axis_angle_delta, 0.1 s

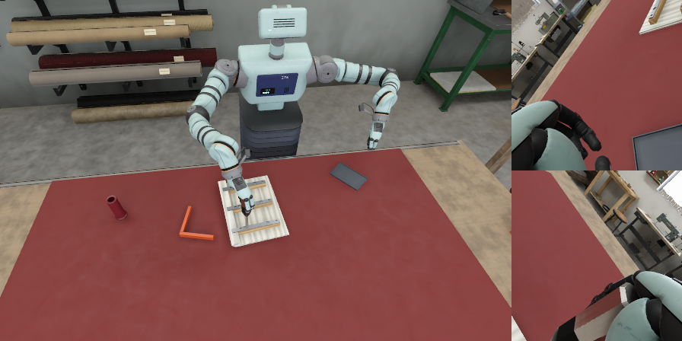R 728 -211 219, 1 6 -100, 94 35 3, 24, tips 6 20 104, 19 58 106, 3 56 105. L 472 341 171, 0 0 -100, -94 34 0, 2, tips 15 -29 91, 15 -51 91, 6 -36 63. Base. Camera 1252 -260 981, -66 10 -75, 14 99 1

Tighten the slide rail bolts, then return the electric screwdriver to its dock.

right position: -0.1 0.0 0.0; gripper: 1.0; thumb: 0.5 2.3 -0.7; index: -0.2 -1.6 -0.5; middle: 0.1 -0.8 -0.4
left position: 0.0 0.0 0.0; rotation: -0.50 -0.86 0.08 0.1; gripper: 0.2; thumb: 0.0 0.0 0.0; index: 0.0 0.0 0.0; middle: 0.0 0.0 0.0
